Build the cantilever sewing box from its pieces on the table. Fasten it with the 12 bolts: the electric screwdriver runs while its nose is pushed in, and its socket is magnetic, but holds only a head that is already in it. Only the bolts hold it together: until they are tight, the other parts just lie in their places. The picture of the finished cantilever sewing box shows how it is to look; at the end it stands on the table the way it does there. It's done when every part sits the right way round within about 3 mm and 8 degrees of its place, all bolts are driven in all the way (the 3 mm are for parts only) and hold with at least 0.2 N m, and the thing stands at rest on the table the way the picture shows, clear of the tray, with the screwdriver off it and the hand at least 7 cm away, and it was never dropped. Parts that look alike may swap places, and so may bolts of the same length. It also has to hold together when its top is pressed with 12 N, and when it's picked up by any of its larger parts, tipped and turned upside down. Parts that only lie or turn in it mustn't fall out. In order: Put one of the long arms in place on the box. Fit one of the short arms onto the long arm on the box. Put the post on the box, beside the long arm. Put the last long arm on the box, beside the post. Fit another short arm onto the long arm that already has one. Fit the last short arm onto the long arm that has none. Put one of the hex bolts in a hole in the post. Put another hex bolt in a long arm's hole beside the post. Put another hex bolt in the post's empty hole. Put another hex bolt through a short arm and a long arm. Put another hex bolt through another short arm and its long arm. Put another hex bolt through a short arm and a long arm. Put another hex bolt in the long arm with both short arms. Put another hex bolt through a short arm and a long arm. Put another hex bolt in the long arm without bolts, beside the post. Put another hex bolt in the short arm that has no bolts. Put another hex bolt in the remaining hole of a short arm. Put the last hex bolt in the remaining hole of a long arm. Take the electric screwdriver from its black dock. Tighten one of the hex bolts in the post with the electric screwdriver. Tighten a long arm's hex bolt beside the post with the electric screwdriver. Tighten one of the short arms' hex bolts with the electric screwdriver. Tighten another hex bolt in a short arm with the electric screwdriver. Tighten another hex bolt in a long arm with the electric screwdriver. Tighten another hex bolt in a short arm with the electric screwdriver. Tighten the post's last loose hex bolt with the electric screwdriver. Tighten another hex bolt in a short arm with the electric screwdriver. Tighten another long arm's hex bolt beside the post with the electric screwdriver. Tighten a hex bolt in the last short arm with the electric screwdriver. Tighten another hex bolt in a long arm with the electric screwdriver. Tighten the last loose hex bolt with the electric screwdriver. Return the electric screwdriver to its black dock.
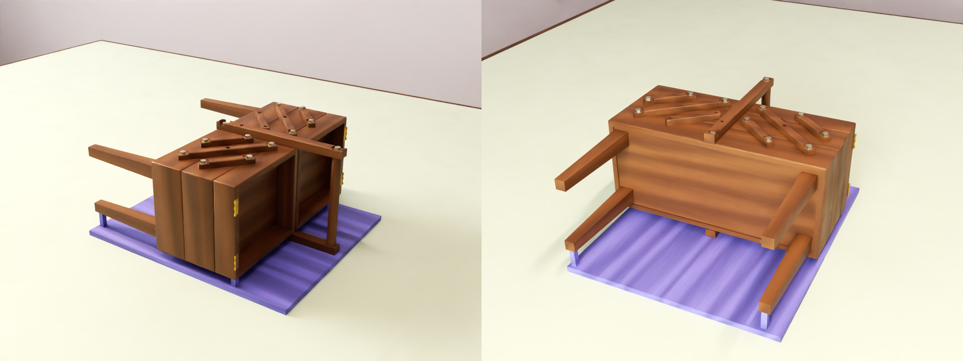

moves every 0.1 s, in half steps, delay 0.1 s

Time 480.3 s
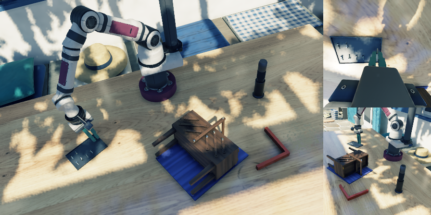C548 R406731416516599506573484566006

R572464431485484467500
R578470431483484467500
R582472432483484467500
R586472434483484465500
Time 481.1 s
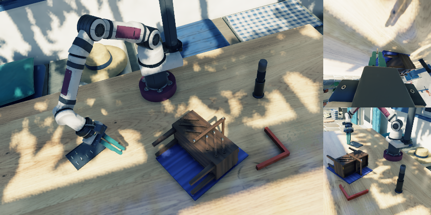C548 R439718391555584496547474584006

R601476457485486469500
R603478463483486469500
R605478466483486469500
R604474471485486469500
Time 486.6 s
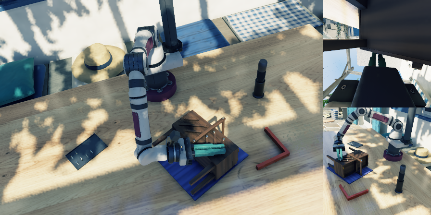C548 R526705378598516509492496600006

hold
hold
hold
hold
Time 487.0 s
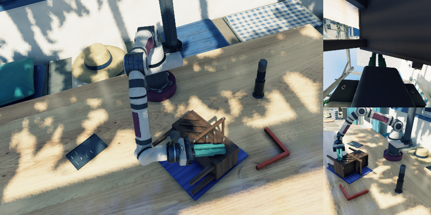C548 R526705378598516509492496600006

hold
hold
hold
hold
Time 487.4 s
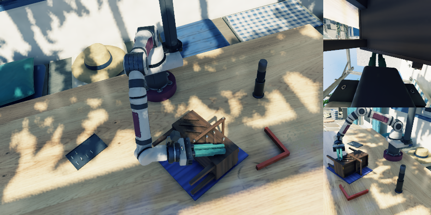C548 R526705378598516509492496600006

hold
hold
hold
hold
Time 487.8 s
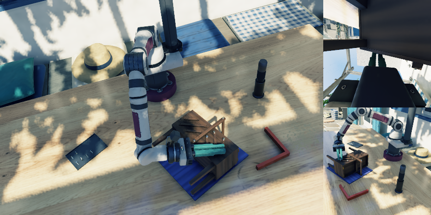C548 R526705378598516509492496600006

hold
hold
hold
hold
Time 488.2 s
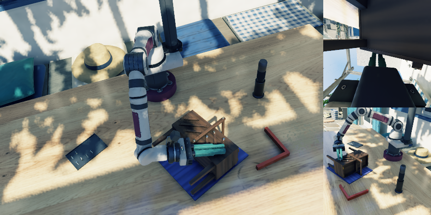C548 R526705378598516509492496600006

hold
hold
hold
hold
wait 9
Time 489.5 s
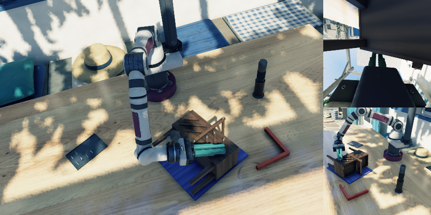C548 R526705378598516509492496600006

hold
hold
hold
hold
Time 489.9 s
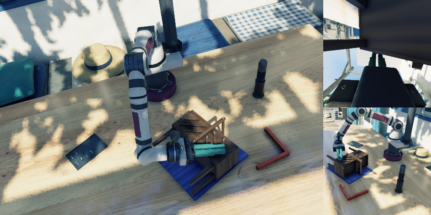C548 R526705378598516509492496600006

hold
hold
hold
hold
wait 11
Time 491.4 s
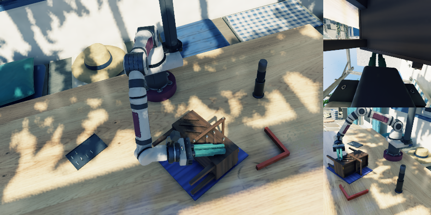C548 R526705378598516509492496600006

hold
hold
hold
hold
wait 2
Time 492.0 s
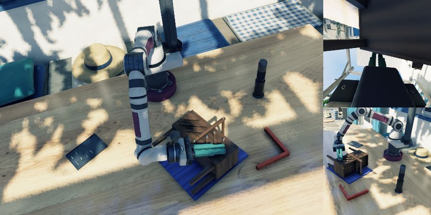C548 R526705378598516509492496600006

hold
hold
hold
hold
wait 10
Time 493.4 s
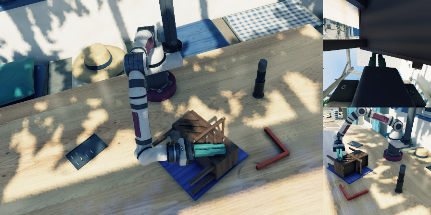C548 R526705378598516509492496600006

hold
hold
hold
hold
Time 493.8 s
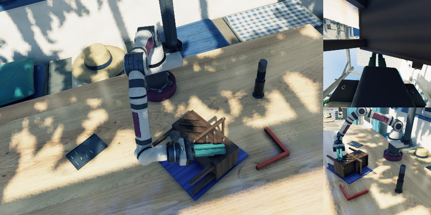C548 R526705378598516509492496600006

hold
hold
hold
hold
hold
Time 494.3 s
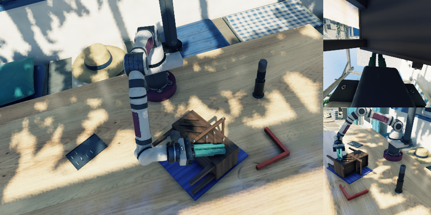C548 R526705378598516509492496600006

hold
hold
hold
hold
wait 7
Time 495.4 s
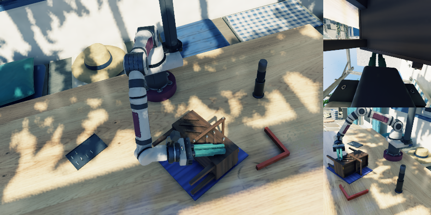C548 R526705378598516509492496600006

hold
hold
hold
hold
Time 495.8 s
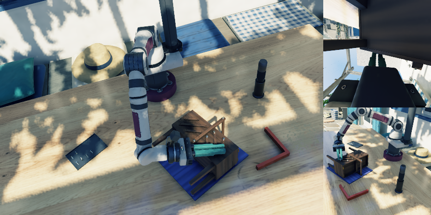C548 R526705378598516509492496600006

hold
hold
hold
hold
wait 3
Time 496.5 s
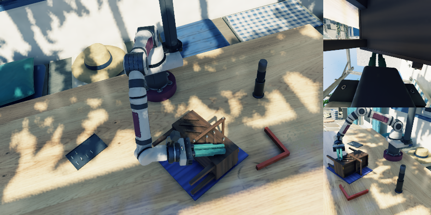C548 R526705378598516509492496600006

hold
hold
hold
hold
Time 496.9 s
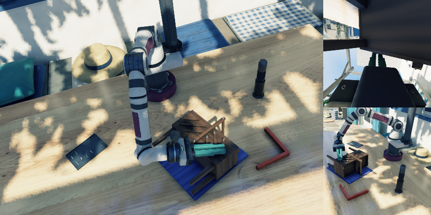C548 R526705378598516509492496600006

hold
hold
hold
hold
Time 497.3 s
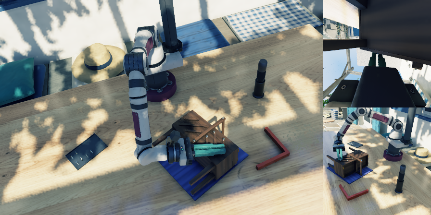C548 R526705378598516509492496600006

hold
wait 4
R500502500
R502504498
R502506498
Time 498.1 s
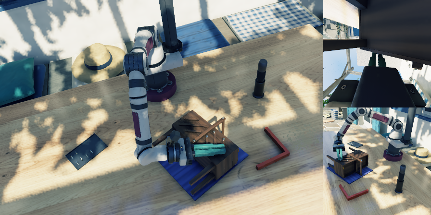C548 R526705378598516509492496600006

R500504500500500500514
R500502500500502500506
R500502500
hold
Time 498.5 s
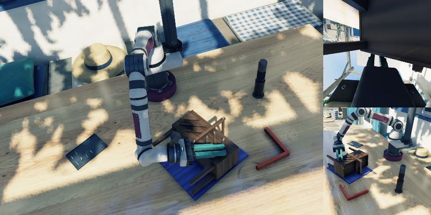C548 R526706378598516508492496600019

hold
hold
hold
R496488500
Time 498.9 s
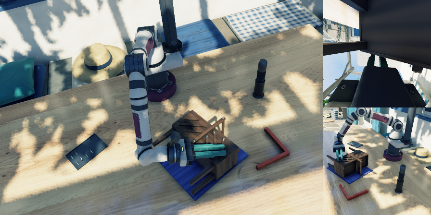C548 R526706378598516508492496600012

R490472499500500502500
R465474489505506512500
R434492482510512521500
R412506480510514525500
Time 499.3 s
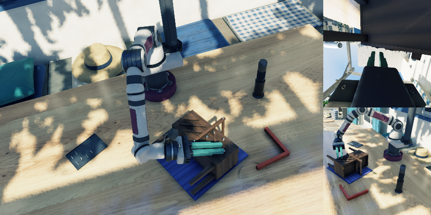C548 R523702377598519507494494600012

R402510481512514527500
R400514485513516529500
R398516487513516531500
R397520489513516531500
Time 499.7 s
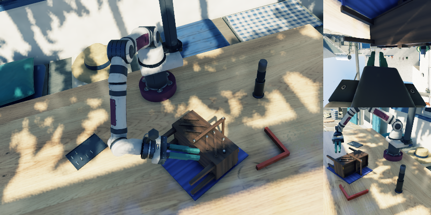C548 R500705373592540497510485598012

R397522493513516531500
R396522499513516531500
R398522501513516531500
R398520503513516531500
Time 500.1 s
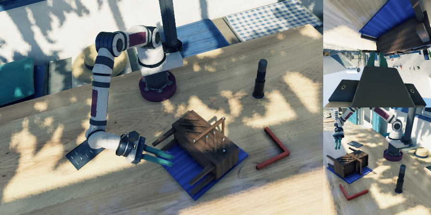C548 R478709372580559492525480595012

R398520507513516531500
R398522509513516531500
R399522511513516533500
R399522515515516533500
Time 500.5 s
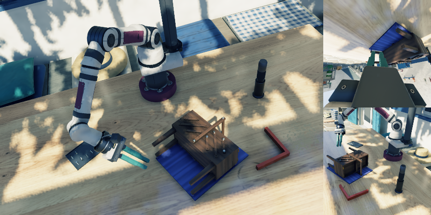C548 R459713373566574489539478590012

R397522521515516531500
R398524527513516531500
R402526531513516533500
R403526533513516533500
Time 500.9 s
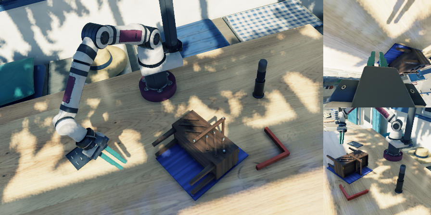C548 R437718378547588490554480582012

R403526535513516533500
R405526537515516533500
R407526538515516533500
R409528542513516533500
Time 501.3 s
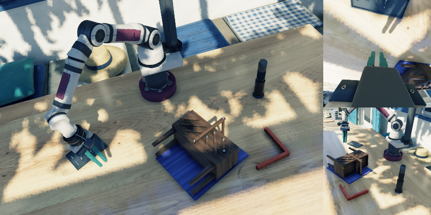C548 R414724386523597496568487572012

R410530544513516531500
R418534544513516529500
R429538540512514527500
R454540528508508519500
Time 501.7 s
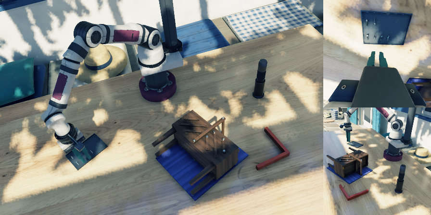C548 R397729394505600502577495563012

R479538512505504512500
R494532503
R498520500500500502500
R500510500
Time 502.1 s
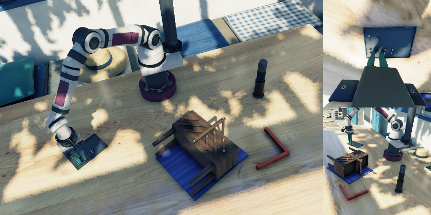C548 R391737398496600507580500560012

hold
hold
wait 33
R500500500500500500488
hold
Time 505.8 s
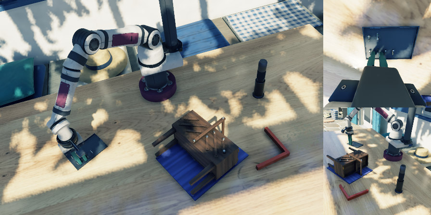C548 R391738398495600506580500560012

hold
hold
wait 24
R500494500
R504476498498498500500
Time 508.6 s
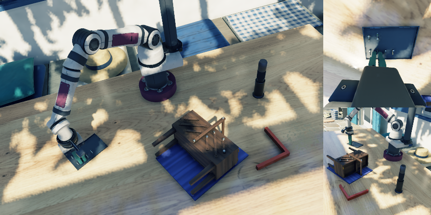C548 R391738398495600506580500560006

R519462488494492499500
R546460474486480497500
R567462462478470496500
R580466457471470493500
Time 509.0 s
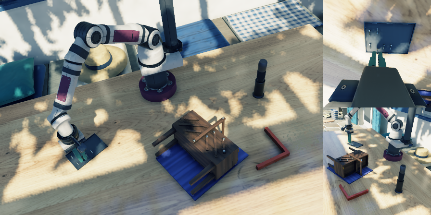C548 R396732395495600500576503565006

R590468456469476489500
R595470457469488487500
R597470459470498483500
R597470461474508476500
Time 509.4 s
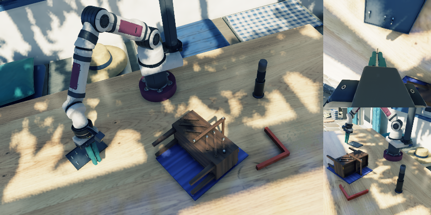C548 R414725386502598478564515575006

R597472465475514470500
R598474469479516464500
R600474471481516462500
R602472473482512461500
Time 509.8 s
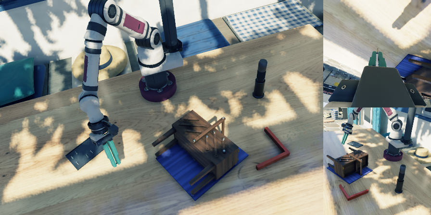C548 R435719379518590461573514566006

R602472475484506461500
R602472477485498463500
R603474479483490465500
R601476485483484467500
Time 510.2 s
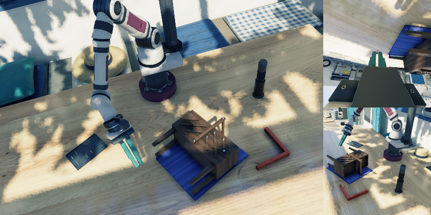C548 R459712373540576449578500562006

R602474491481480470500
R604474495481476472500
R606476497480474474500
R606478501478472474500
